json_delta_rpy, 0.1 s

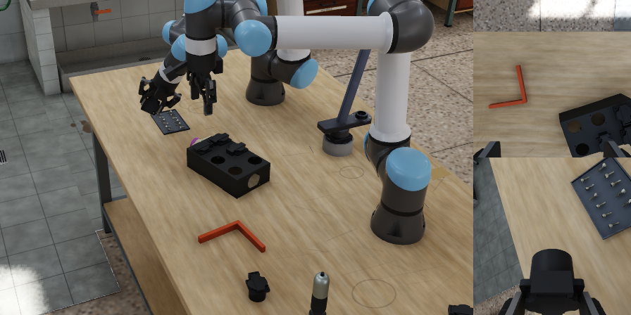R 557 -239 929, 27 -46 -84, -81 36 -46, 49. L 541 148 1124, 0 0 -100, 0 -100 0, 85. Camera 1084 1538 1946, -35 -76 -55, -91 41 2

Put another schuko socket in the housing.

{"right": {"position": {"x": -7.9, "y": 14.8, "z": 0.4}, "rotation": {"roll": 2.9, "pitch": -2.2, "yaw": -1.8}, "grip": 0.41}}
